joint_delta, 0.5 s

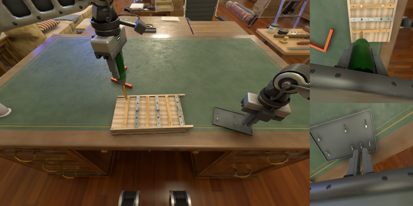R joints 60 75 -74 113 -102 81 60, 370 -346 46, -1 0 -100, -37 -93 0, 7. L joints 98 31 -89 90 -83 95 -42, 474 119 205, 0 0 -100, -98 21 0, 38. Torso joints 354. Base. Head 0 50. Camera 117 0 463, 64 0 -77, 0 -100 0

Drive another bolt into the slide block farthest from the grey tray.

R488496494495488486501501 L501500501500501501500462 E500500
